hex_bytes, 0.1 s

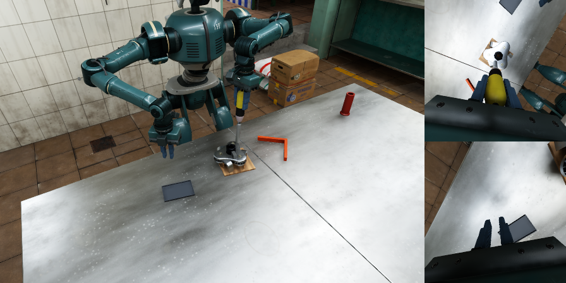R -191 713 832, 0 100 0, 98 0 -18, 17. L 90 537 904, -5 100 -5, -63 1 78, 33. Base. Camera 806, -2 62 79, 100 3 0

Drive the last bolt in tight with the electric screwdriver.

800800800800800800D7478C88180F7FE847800FFF800800800
